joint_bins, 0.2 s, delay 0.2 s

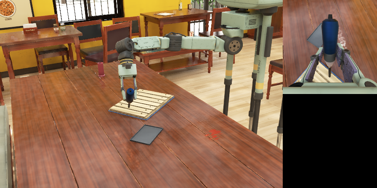R joints 16 97 -85 42 -64 75 -50, 957 188 146, 17 53 -83, 96 -28 2, 37. Torso joints 595. Base. Camera 1398 1373 690, -36 -85 -39, -91 41 -5

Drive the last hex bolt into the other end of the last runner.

160 125 122 165 123 81 161 42 130 128 128 128
